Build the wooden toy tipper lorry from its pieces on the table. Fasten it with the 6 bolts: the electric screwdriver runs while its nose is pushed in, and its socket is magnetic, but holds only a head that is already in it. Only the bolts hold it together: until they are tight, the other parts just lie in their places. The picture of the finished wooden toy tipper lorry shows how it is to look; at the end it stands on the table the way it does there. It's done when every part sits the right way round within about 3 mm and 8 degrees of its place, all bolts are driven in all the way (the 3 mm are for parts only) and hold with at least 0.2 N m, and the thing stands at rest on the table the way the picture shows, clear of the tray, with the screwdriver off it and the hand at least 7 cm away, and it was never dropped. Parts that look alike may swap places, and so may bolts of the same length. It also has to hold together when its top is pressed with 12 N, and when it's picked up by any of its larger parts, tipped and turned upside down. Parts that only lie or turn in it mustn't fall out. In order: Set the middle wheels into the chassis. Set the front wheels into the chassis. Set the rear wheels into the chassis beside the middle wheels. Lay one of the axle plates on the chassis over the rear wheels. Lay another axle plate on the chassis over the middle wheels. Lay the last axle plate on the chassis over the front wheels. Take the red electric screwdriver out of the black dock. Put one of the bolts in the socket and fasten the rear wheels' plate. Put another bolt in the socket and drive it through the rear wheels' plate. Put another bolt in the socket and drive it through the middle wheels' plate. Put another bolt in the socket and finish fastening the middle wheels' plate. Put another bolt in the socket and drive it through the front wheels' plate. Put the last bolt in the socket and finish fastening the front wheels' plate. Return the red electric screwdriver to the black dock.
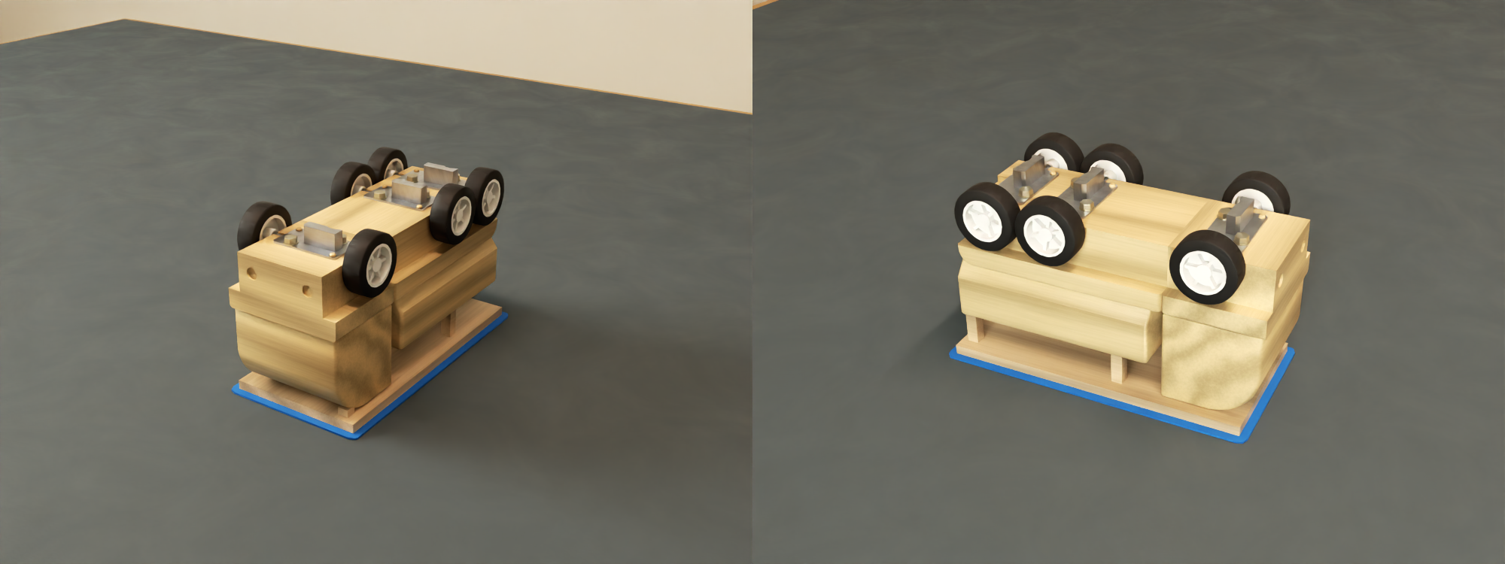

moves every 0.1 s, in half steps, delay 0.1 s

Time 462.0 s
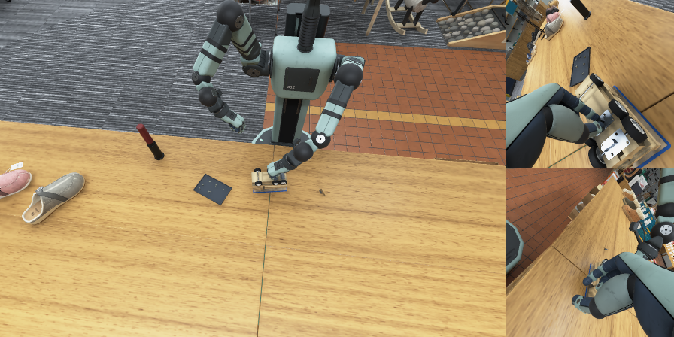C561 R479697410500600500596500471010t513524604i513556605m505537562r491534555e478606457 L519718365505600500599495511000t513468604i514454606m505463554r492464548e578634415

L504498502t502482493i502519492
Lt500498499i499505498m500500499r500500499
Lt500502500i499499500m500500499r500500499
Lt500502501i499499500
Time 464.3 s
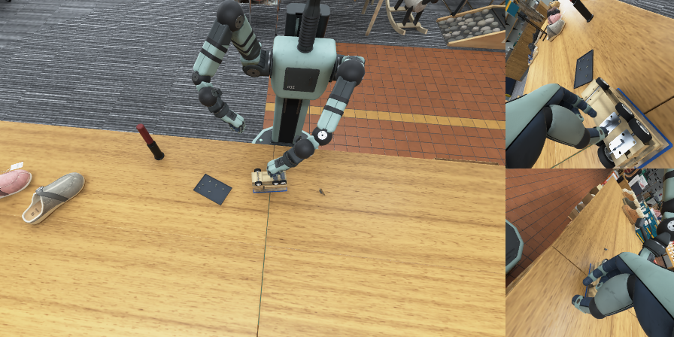C561 R479697410500600500596500471010t513524604i513556605m505537562r491534555e478606457 L519712365505600500599495511010t512476605i513445605m506463562r492466555e578632417

hold
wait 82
Lt500498500i500502500
L516494497502498496500i500503500
L532492492504496492500t501491498i501509498
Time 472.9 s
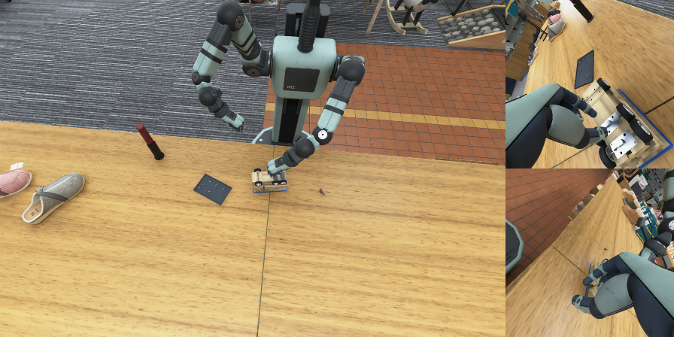C561 R479697410500600500596500471010t513524604i513556605m505537562r491534555e478606457 L519712365505600500599495511009t512476605i513445605m506463562r492466555e579631417

L553492486506492485500t502479492i503520492m500500498r500500498
L569496480506490479500t504471487i506527487m500500497
L578500478507488477500t502481491i503516492r500500497
L582504477508488475500t500509503i499491503m500500502r500500502
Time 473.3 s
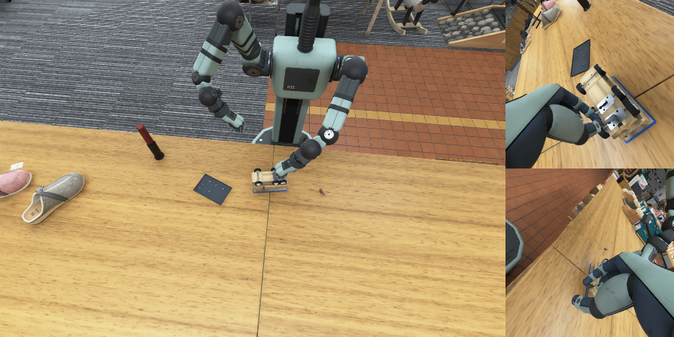C561 R479697410500600500596500471010t513524604i513556605m505537562r491534555e478606457 L529711362515599504597484516000t513464602i514457602m506463560r492466554e581630417

L582510477507488474500t500509503i498492503
L583518479505488475500
L579530480505488475500i499497501
L574542481504490476500
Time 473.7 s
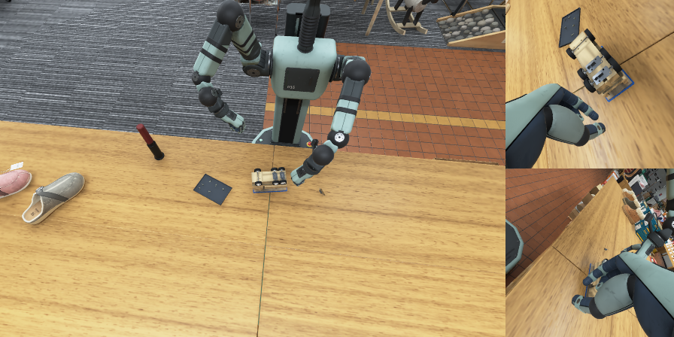C561 R479697410500600500596500471010t513524604i513556605m505537562r491534555e478606457 L547713358532594512591466524002t512471604i513450605m506463562r492466555e583631415

L570546482502492477500
L569546483504492479500
L558546486503492482500
L545544489501494486500
